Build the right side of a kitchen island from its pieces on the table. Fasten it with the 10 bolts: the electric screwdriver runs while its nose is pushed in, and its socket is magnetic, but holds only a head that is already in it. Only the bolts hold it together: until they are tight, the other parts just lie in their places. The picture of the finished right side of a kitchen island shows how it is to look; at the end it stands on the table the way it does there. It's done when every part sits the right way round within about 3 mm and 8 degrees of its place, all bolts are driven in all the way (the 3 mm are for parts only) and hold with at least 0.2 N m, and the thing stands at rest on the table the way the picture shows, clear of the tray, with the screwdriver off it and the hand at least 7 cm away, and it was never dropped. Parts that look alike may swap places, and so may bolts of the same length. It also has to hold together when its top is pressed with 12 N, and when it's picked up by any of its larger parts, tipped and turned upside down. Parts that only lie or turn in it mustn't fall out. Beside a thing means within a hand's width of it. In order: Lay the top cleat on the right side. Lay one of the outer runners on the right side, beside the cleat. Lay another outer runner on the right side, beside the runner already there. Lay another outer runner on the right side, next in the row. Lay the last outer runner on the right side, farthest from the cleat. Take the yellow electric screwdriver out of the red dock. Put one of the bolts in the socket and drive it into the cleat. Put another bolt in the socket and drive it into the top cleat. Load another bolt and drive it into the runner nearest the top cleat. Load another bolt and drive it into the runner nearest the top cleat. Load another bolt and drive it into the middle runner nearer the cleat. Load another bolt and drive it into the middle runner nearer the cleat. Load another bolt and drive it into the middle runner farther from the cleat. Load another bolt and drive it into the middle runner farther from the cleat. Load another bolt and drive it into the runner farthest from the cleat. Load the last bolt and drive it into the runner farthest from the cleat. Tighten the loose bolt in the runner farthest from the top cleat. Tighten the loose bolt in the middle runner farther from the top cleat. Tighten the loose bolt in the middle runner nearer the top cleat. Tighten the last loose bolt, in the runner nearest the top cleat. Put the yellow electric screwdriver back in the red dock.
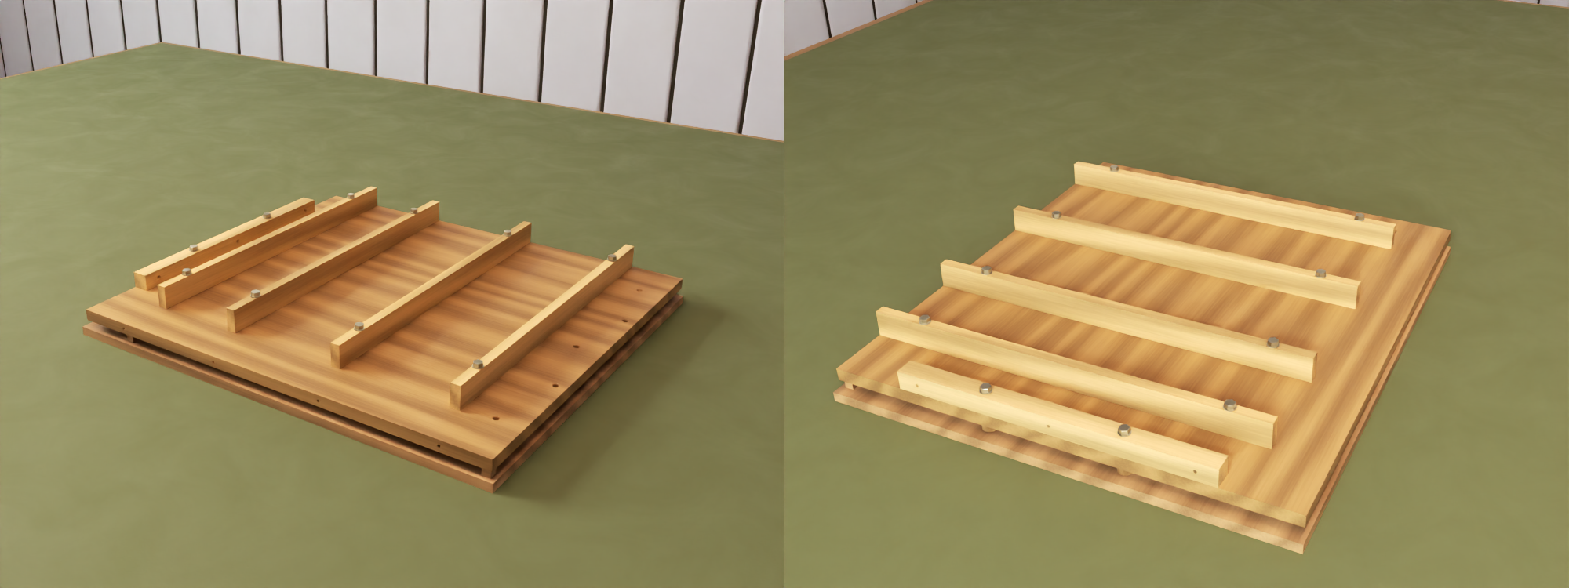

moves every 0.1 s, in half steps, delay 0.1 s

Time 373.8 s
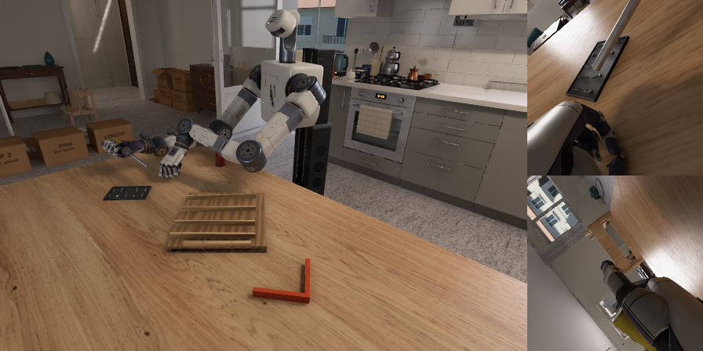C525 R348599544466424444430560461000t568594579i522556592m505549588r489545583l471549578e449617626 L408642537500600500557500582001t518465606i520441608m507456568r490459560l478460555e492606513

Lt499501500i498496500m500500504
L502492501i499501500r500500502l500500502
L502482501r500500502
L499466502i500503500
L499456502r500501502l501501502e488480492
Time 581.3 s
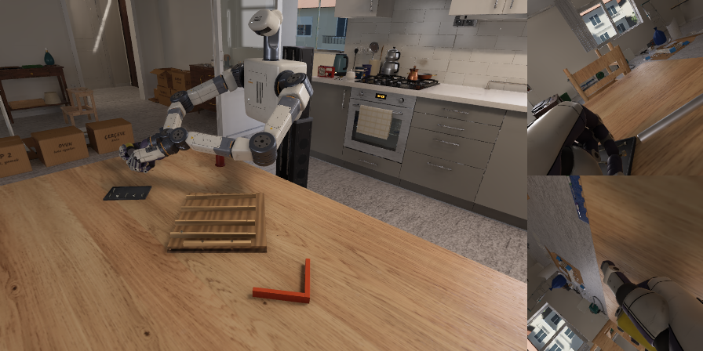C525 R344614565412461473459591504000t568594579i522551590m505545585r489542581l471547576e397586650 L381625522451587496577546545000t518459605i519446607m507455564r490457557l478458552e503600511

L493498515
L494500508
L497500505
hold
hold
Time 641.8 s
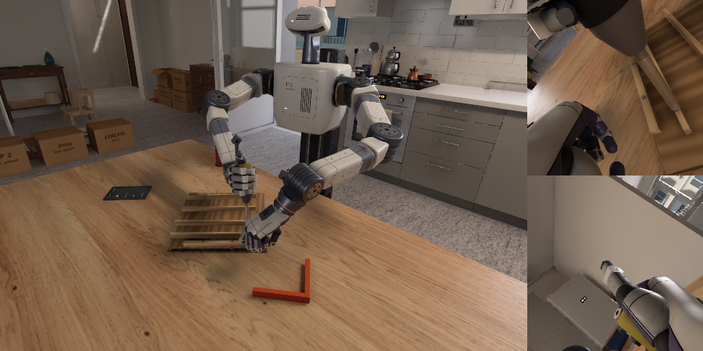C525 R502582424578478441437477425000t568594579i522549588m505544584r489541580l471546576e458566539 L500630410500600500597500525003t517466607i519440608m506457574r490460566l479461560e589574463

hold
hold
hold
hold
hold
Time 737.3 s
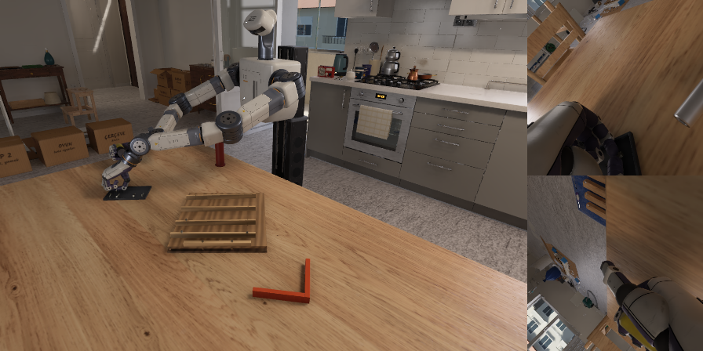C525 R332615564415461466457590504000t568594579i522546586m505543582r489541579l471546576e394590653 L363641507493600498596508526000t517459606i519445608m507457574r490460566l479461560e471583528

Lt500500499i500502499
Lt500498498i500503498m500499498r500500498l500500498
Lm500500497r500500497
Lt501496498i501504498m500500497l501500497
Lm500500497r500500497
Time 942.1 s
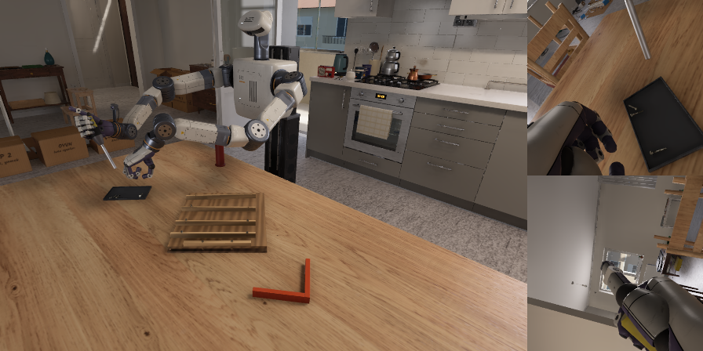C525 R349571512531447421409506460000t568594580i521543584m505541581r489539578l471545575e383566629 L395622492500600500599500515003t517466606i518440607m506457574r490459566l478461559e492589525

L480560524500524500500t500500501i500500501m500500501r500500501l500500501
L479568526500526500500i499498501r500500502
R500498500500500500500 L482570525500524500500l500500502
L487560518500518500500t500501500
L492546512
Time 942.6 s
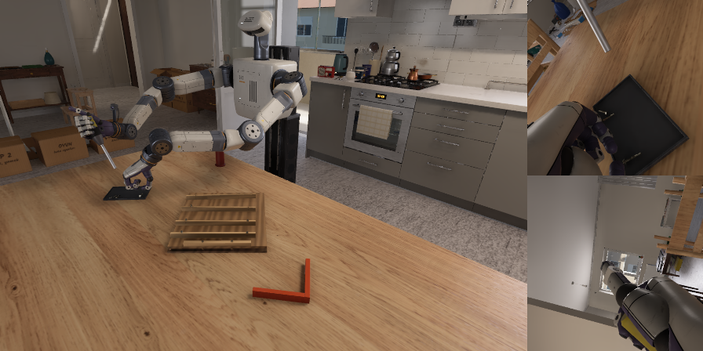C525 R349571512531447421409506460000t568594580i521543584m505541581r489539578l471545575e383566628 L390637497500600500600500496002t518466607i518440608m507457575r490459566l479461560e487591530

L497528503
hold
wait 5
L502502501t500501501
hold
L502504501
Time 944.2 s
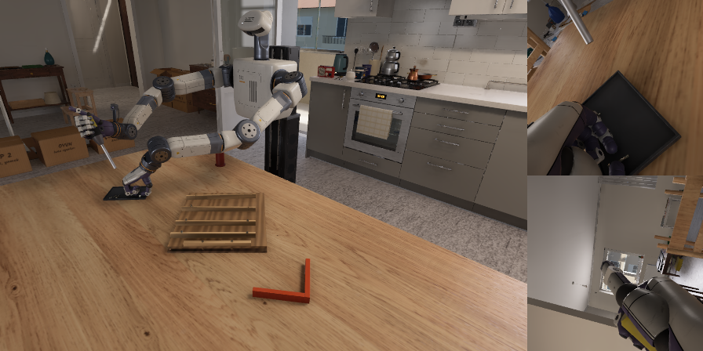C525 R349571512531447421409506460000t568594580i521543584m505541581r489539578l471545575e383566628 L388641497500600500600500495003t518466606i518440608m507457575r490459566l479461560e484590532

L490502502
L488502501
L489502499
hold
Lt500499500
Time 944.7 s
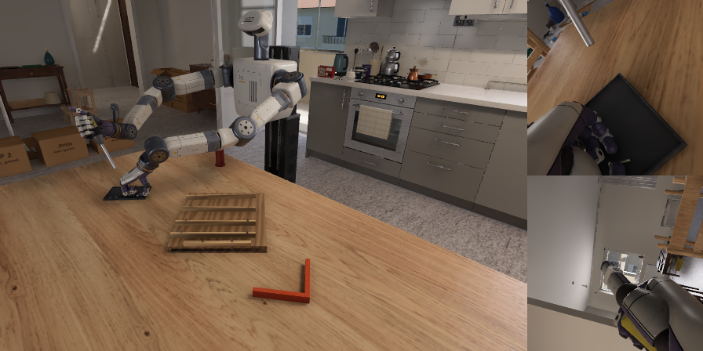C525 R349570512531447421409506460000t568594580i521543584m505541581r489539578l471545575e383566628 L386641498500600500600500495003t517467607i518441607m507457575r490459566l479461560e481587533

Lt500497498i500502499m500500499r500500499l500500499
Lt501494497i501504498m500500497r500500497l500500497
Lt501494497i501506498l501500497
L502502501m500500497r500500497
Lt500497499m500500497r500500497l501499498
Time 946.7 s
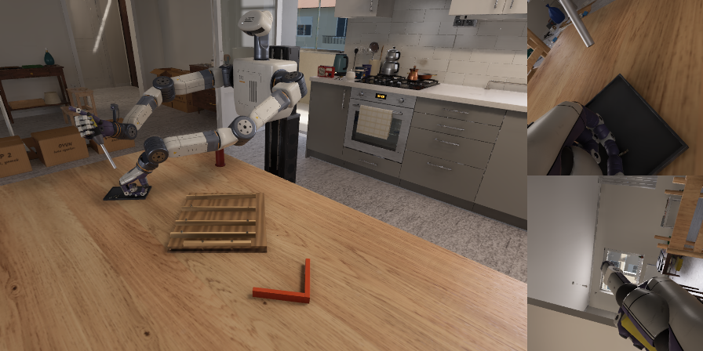C525 R349570512531447421409506460000t568594580i521543584m505541581r489539578l471545575e383566628 L386641498500600500600500495000t518460605i520447607m507455563r490457556l478458551e481588533

Lt500498499i500502499m500501501r499500501l501500501
Lm500501503r500501502l501501502
hold
Lt500497499i500503499
Lt500496499
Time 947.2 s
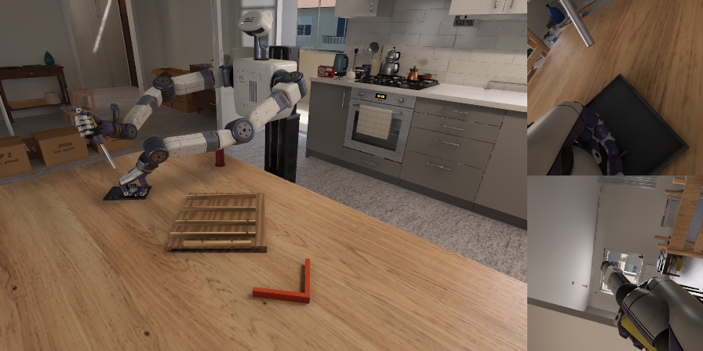C525 R349570512531447421409506460000t568594580i521543584m505541581r489539578l471545575e383566628 L386641498500600500600500495000t518460605i519446607m507456566r490458558l479459553e479589536

Lt501496498i501504498m500500499r499499499l500499499
Lt501495498m500500498r499499498
Ll500499498
Lm500499498
Lr500499499
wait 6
L500502500
L500496500
L501486503500502500500
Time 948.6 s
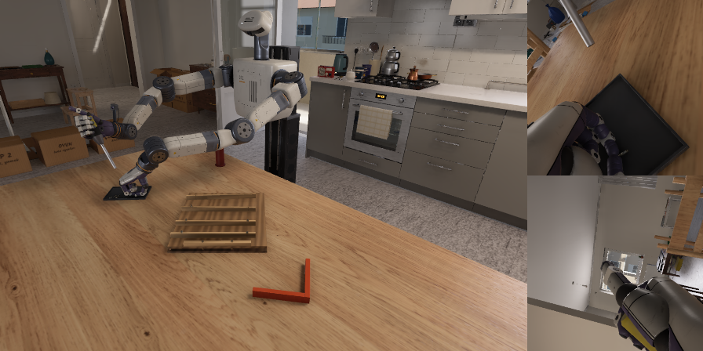C525 R349570512531447421409506460000t568594580i521543584m505541581r489539578l471545575e383566628 L386641498500600500600500495000t518459605i520446607m507455563r490457556l478458551e479589536

L505474504500506500500
L512466508500512500500i500505498
L525474514500526500500
L537488519500542500500
L546500525500554500500
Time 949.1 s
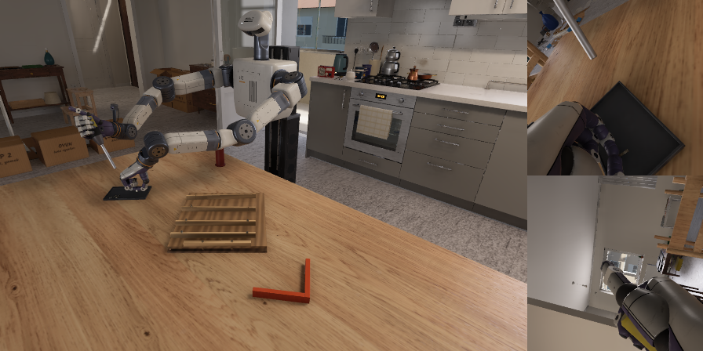C525 R349570512531447421409506460000t568594580i521543584m505541581r489539578l471545575e383566628 L389636500500600500599500483000t518459606i519447607m507455563r490457556l478458551e482591534

L550500525500558500500t501495497
L551500528502558501500
R502498501 L551500528502558501500
L553502529501558498500
L552500526501558498500
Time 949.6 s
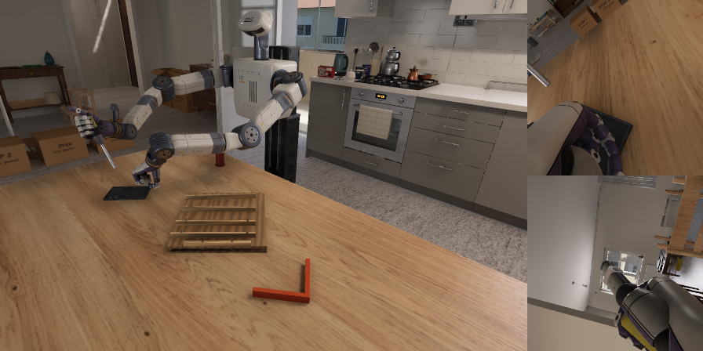C525 R349571512531447421409506460000t568594580i521543584m505541581r489539578l471545575e383566629 L401636506499600500580500441000t518459606i519447607m507455563r490457556l478458551e486593532

L551500528501558498500
L551500528502558501500
L551500528500558500500
L551502528501558498500e516496485
L549506527501554498500e518490480
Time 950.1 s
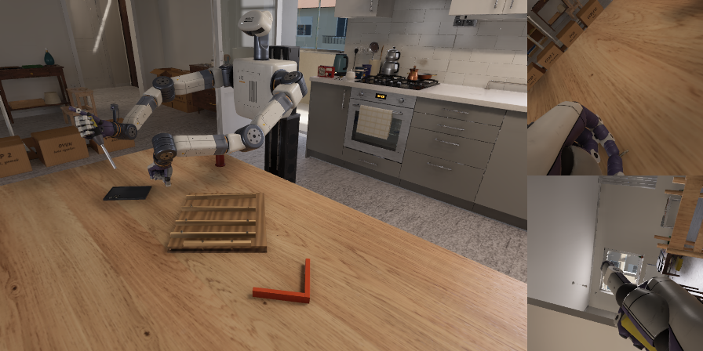C525 R349571512531447421409506460000t568594580i521543584m505541581r489539578l471545575e383566629 L413636512499600499544500410000t518459606i519447607m507455563r490457556l478458551e489594530

L545512523501548498500e521488479
L530522516503532499500e513490486
L515532509501518498500
L505524504
hold
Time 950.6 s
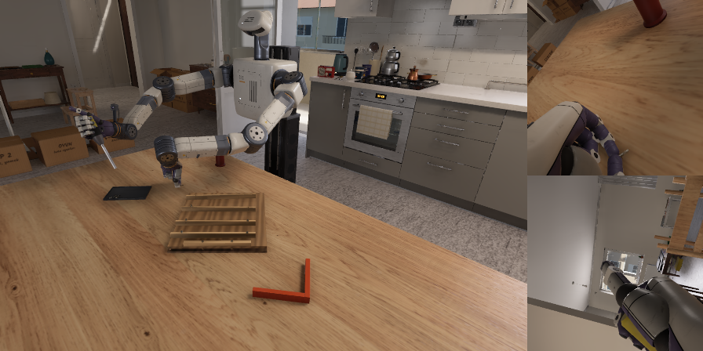C525 R349571512531447421409506460000t568594580i521543584m505541581r489539578l471545575e383566629 L420641516500600500516500401000t518459606i519447607m507455563r490457556l478458551e492593527

hold
hold
hold
hold
L500500500t500498499i500502499
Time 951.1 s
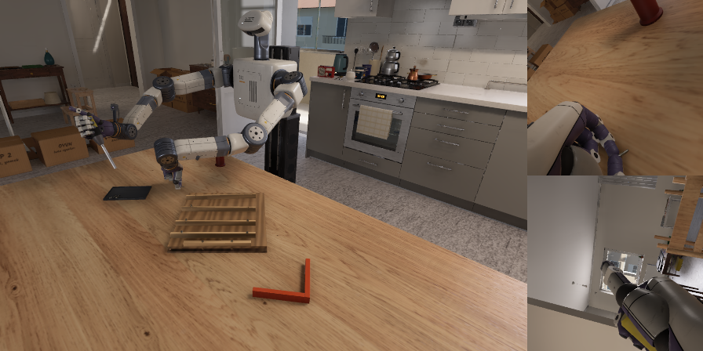C525 R349571512531447421409506460000t568594580i521543584m505541581r489539578l471545575e383566629 L420642517500600500516500401000t518459606i519447607m507455563r490457556l478458551e492593527

Lt500501500i500499500
Lt500503500i500497500
Lt500503500
Li500497500m500501502r500501501l500501501
Lt499503500i499497500m500501505r500500503
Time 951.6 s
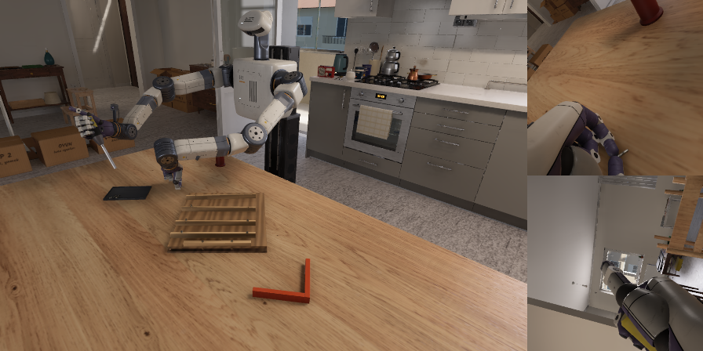C525 R349571512531447421409506460000t568594580i521543584m505541581r489539578l471545575e383566629 L420642517500600500516500401000t518462606i519444607m507455563r490457556l478458551e492593527

Lt499504500i499496500m500502507r500502505l501502505
Lm500501507r500501503l500500504
Lt500502501m500500502r500501502l500501503
Lm499500502r500502504l500500502
L500494500m499500502e505494494
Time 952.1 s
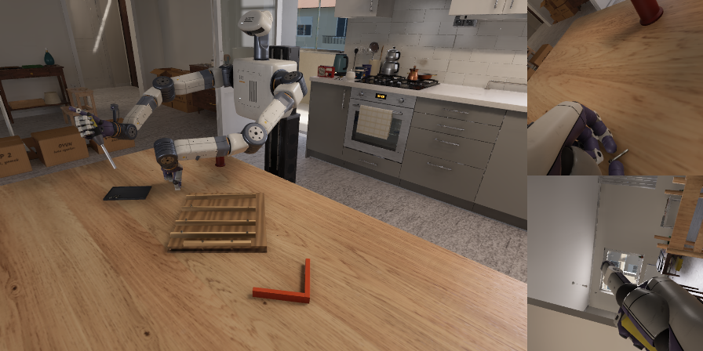C525 R349571512531447421409506460000t568594580i521543584m505541581r489539578l471545575e383566629 L420642517500600500516500401003t517466606i518440607m507457570r490459561l478460556e492593527

L500484500m500500503l501500502
L501468498r500500502
L500458500500498500500m500500502l500500502
L500464500500468500500
L499482502500426500500
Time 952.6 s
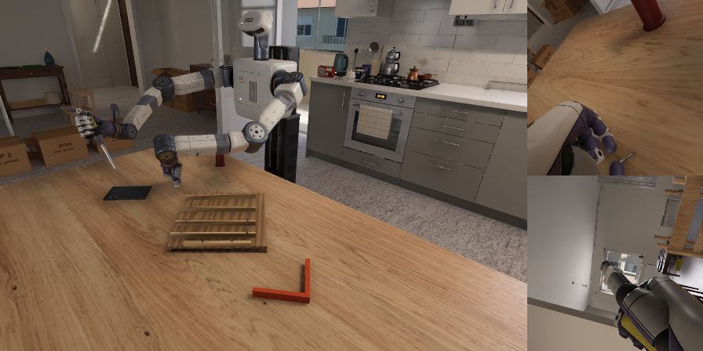C525 R349571512531447421409506460000t568594580i521543584m505541581r489539578l471545575e383566629 L420636517500600500518500402003t518466607i518439607m506457574r490460565l478460558e494592525

L503498499500394500500l501501501
L503500499499382502500
L502498501499382502500
L501498503501380503500
L499498502501380503500
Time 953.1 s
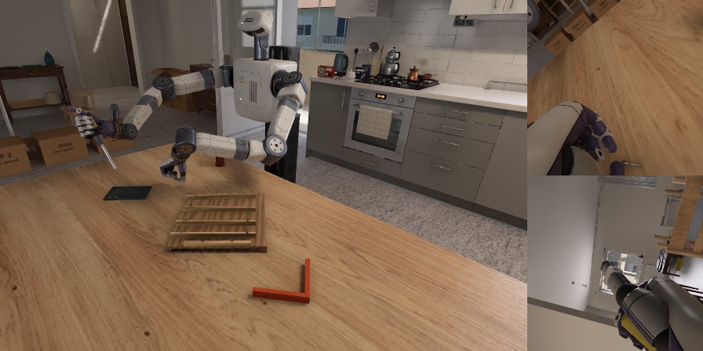C525 R349571512531447421409506460000t568594580i521543584m505541581r489539578l471545575e383566629 L420635516501600499586499450003t518466607i518439607m506457574r490460566l479461560e516607525

L499500502499380502500
L500500500500382500500
L499500502500380500500e485544552
L499500502500382500500
L499500502498380499500
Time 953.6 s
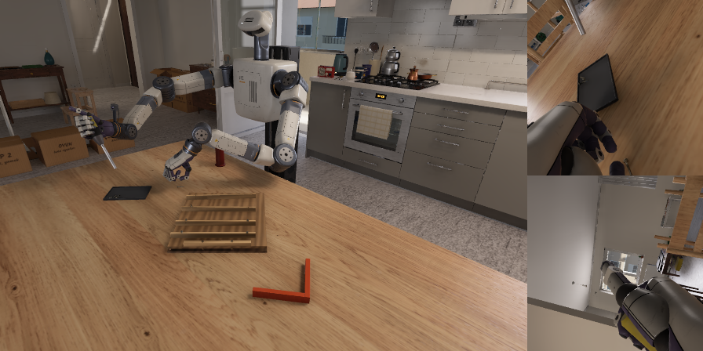C525 R349571512531447421409506460000t568594580i521543584m505541581r489539578l471545575e383566629 L420634516500600501590500544003t518466607i518439607m506457574r490460566l479461560e518617535

L500500500498380499500e429512544
L497500501499380497500e418496535
L498500499499380497500
L499500502499380497500
L513496510499412497500
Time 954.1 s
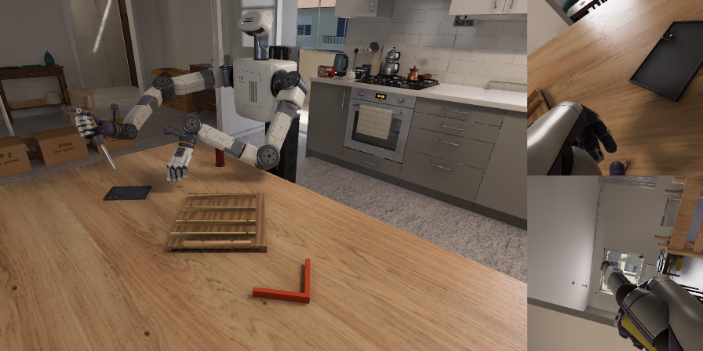C525 R349571512531447421409506460000t568594580i521543584m505541581r489539578l471545575e383566629 L420634516499600500514500599003t518466607i518439607m506457574r490460566l479461560e499618546

L528490520499454497500e466516564
L542488519e494536574
L544490520e501538578
L531494514
Le500510524
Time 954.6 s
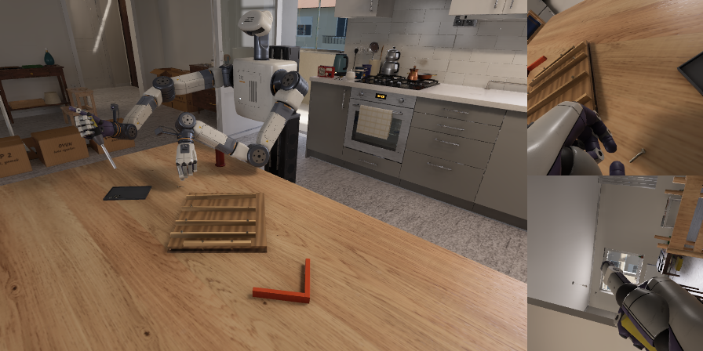C525 R349570512531447421409506460000t568594580i521543584m505541581r489539578l471545575e383566628 L427632520499600500484500599003t518466607i518439607m506457574r490460566l479461560e496623561

L504500502
L500500500501500498500
hold
hold
L501500503
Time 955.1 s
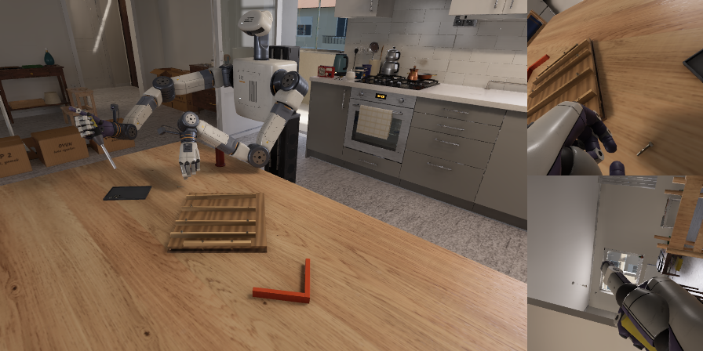C525 R349571512531447421409506460000t568594580i521543584m505541581r489539578l471545575e383566629 L428632520500600500484500599003t518466607i518439607m506457574r490460566l479461560e495624562

hold
hold
L500500500
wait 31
R503510503500504491500 L495504497500498500500
R507528508500506480500 L487510494500494500500e493492490
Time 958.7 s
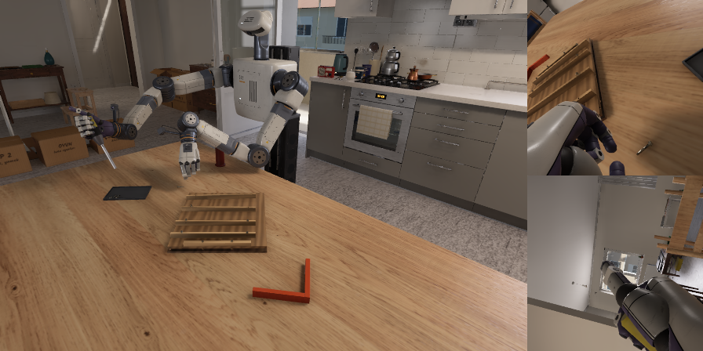C525 R349571512530447421408507460000t568594580i521543584m505541581r489539578l471545575e383566629 L428632520500600500484500599003t518466607i518439607m506457574r490460566l479461560e495624562

R511554514499510464500 L478518490500492500500e489486482
R509566519499514453500 L473524487500490500500e489484475
R512578521499516445500 L477528487500492500500e494486475
R511578523498516442500 L485530491499494502500e500488476
R514578522498516442500 L492528494499496502500e507492479
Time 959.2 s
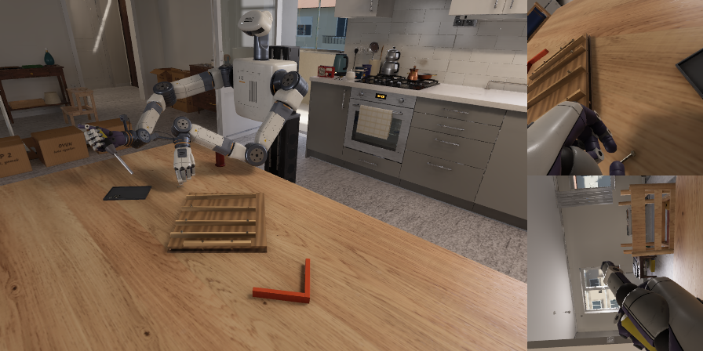C525 R350587516499440420414541470000t568594580i521543584m505541581r489539578l471545575e382575634 L423638517500600500477500597003t518466607i518439607m506457574r490460566l479461560e493620557

R515576520498518442500 L497524497
R515574520498518442500 L500514500e505498489
R515574520499518440500
R515572520498516442500 L500500500500500500500
R516568518497516444500
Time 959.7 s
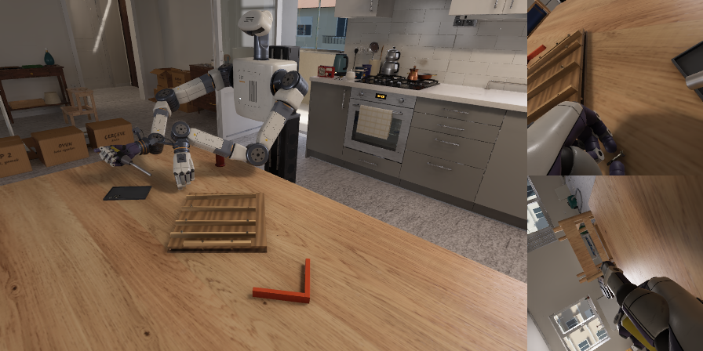C525 R352606522461449424439577480000t568594580i521543584m505541581r489539578l471545575e384583636 L422641517500600500476500597003t518466607i518439607m506457574r490460566l479461560e495620554

R512556517499514453500
R510542511499510464500
R504524506499506478500
hold
hold
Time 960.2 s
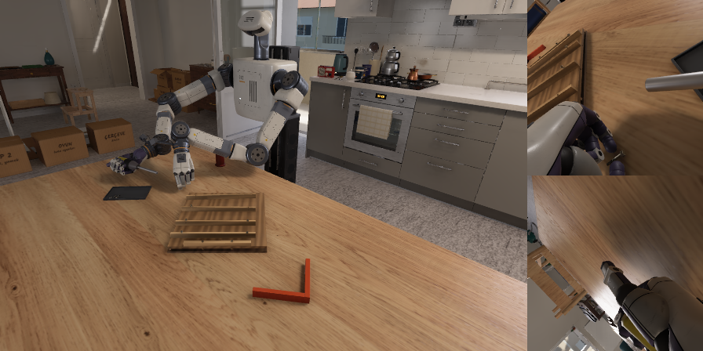C525 R353616524443461428460590483000t568594580i521543584m505541581r489539578l471545575e385586637 L422642517500600500476500597003t518466607i518439607m506457574r490460566l479461560e494620554

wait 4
L500502500
hold
L500504500
L502504501
hold
hold
L500504500t500497498i500503499m500499499r500499499l500500499
Lt501495497i501505498m500500497r500500497l500500497
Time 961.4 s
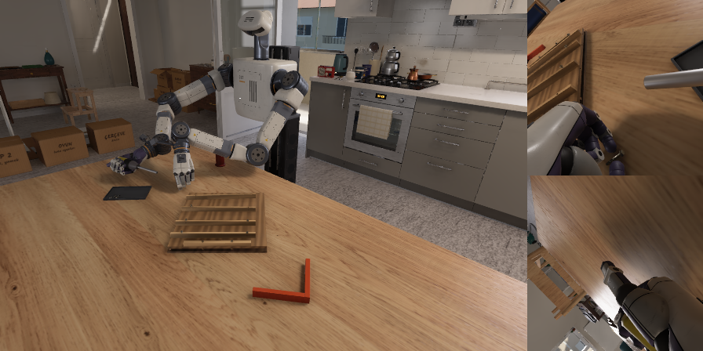C525 R353615524443460428460590483000t568594580i521543584m505541581r489539578l471545575e385586637 L422642517499600500476500597003t518466606i518439607m506457574r490460566l479461560e495620554

Lt501495497l501500497
Li501504499m500500497r500500497
Lt500498500i500503500m500500497r500500497l501499497
Lt500498500m500500497
Lt500498500i500502500m500500497r500500497l500500498
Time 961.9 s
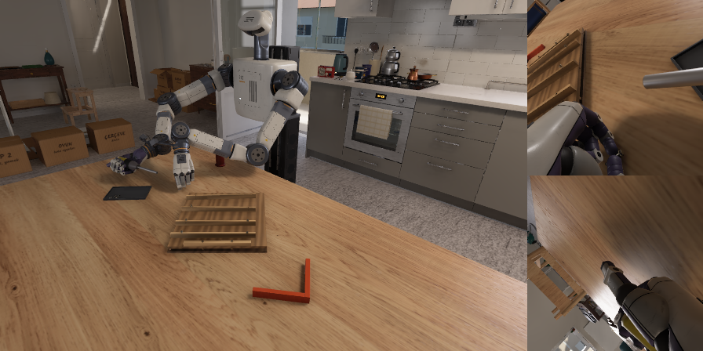C525 R353616524443460428460590483000t568594580i521543584m505541581r489539578l471545575e385586637 L422642517500600500476500597000t518460604i519445605m506457569r490460561l479461555e495620554

L502502501t500499500m500500497r500499497l500500498
Lm500500497l500500498
Lt500498500i501503500m500500497r500499498
L500504500m500499498r500499498l500499499
Lt500497499m500499498l500499499
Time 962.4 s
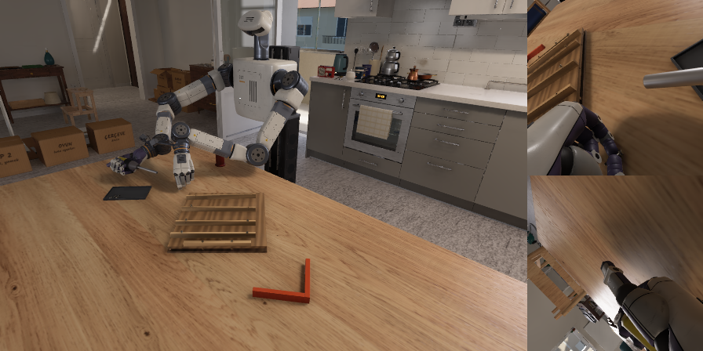C525 R353615524443460428460590483000t568594580i521543584m505541581r489539578l471545575e385586637 L422642517500600500476500597000t518459604i519445606m506457565r490459558l479460553e495620554

Lt500496499i500504499
Lm500499499r499499499l500499499
hold
Lr500499499l500499499
Lr500499499e477520573
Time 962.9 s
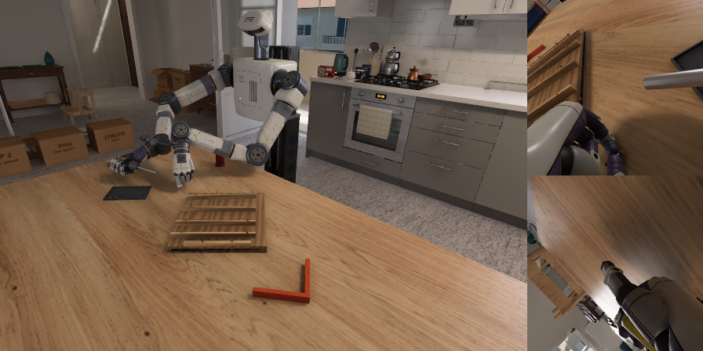C525 R353615524443460428460590483000t568594580i521543584m505541581r489539578l471545575e385586637 L422642517499600499476500597000t518459605i519446606m506455563r490458556l478459551e495620554

hold
Li501504498
Lt500498499i500503499r500500501l500500501
Lm500500502
L502502501r500500502l501501502
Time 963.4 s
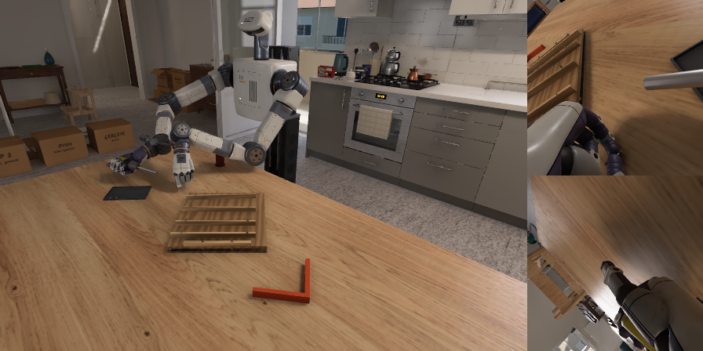C525 R353615524443460428460590483000t568594580i521543584m505541581r489539578l471545575e385586637 L422642517499600500476500597000t518459605i519446607m506455563r490457556l478458551e492622563

L501496503t500497499
L502488501l501500500e502496486
L499480497504506502500t500498499i500502499
L495472491510514502500i501503499l500500501e505486460
L487472485519524507500t501496498i501504498l500500501e506480448
